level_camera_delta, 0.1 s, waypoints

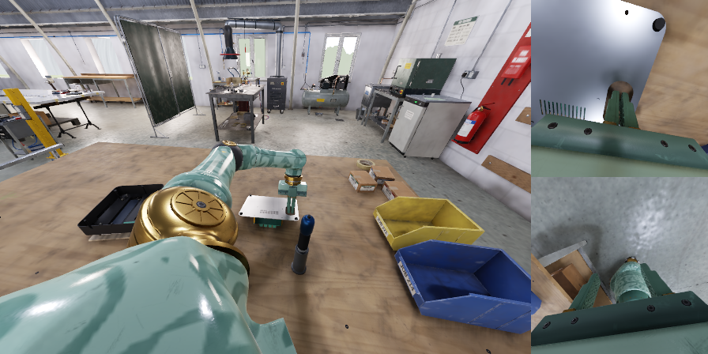R 431 332 -308, 0 100 0, -33 0 -94, 72. L 105 523 542, -3 96 -29, 99 0 -12, 4. Base. Head 69 33. Camera 556, 0 55 83, 100 0 0

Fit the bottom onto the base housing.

L499501500500501500536 B500500500 E497500
